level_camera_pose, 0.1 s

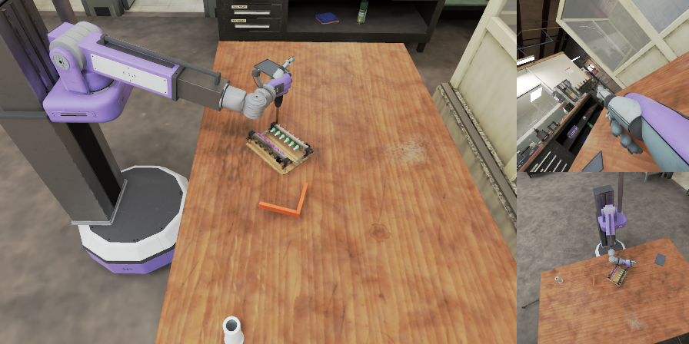R 65 670 1083, -15 8 99, 99 -1 15, 0, tips 65 95 80, 22 31 63, 5 27 63, -11 29 67, -28 37 73. Base. Camera 1655, 0 75 66, 100 0 0
R516667521485508599599499515000t500500500i500500500m500500500r500500500l500500500 B500500500

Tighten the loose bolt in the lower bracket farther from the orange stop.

R516667521485508598599499515000t499501500i500501497m500503492r499501494l500499496
